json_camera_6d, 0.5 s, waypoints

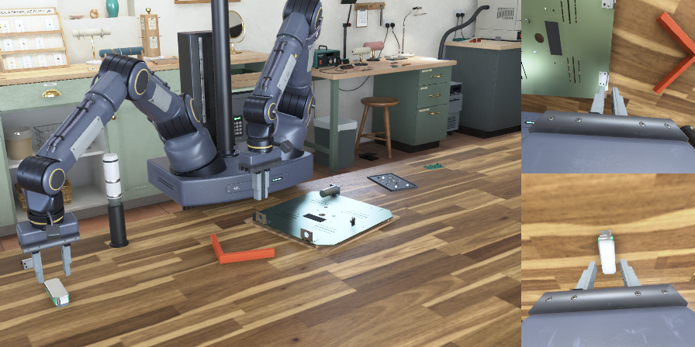R -432 206 1203, -4 91 42, -85 19 -50, 43. L 0 54 1510, 1 95 31, -72 22 -65, 12. Base. Camera 614, -2 -95 -31
{"right": {"position": [-0.432, 0.206, 1.203], "rotation": [0.530, 0.375, -0.760, -0.847, 0.187, -0.498], "gripper": 0.043}, "left": {"position": [0.000, 0.054, 1.510], "rotation": [0.690, 0.218, -0.690, -0.723, 0.220, -0.654], "gripper": 0.012}, "base": [0.000, 0.000, 0.000]}

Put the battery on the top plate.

{"right": {"position": [-0.431, 0.241, 1.216], "rotation": [0.531, 0.373, -0.761, -0.846, 0.185, -0.499], "gripper": 0.043}, "left": {"position": [0.000, 0.054, 1.510], "rotation": [0.691, 0.218, -0.690, -0.723, 0.221, -0.654], "gripper": 0.012}, "base": [0.000, 0.000, 0.000]}
